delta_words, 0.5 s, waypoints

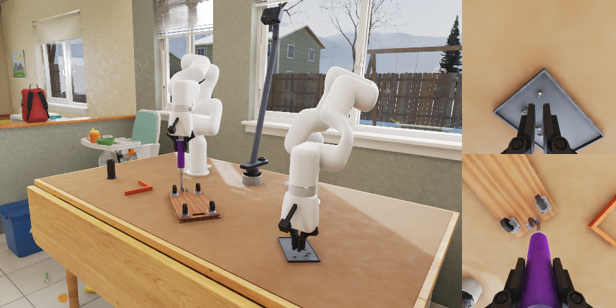R -214 275 1406, -1 100 -1, -97 -1 25, 31. L 207 451 879, 0 100 0, -79 0 61, 9. Camera 500, 0 21 98, 100 -2 0

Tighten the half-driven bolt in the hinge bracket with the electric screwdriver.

R left 1 down 1 near 1 tipaway 0 close 31 L right 0 open 1
